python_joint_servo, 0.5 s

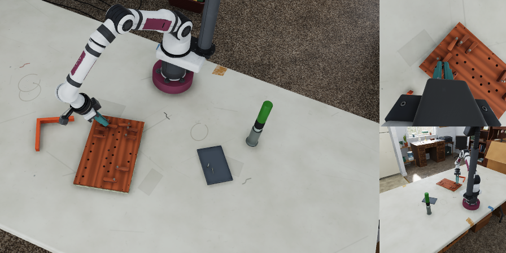R joints 24 53 83 -149 -83 34, 349 -126 51, -34 28 -90, 62 78 1, 5. Camera 1062 356 1255, -56 -13 -82, -37 92 11
arm.servo_j([0.423, 0.920, 1.447, -2.600, -1.446, 0.595])
arm.gripper.move(0.005)

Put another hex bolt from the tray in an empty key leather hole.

arm.servo_j([0.422, 0.926, 1.448, -2.602, -1.437, 0.591])
arm.gripper.move(0.000)
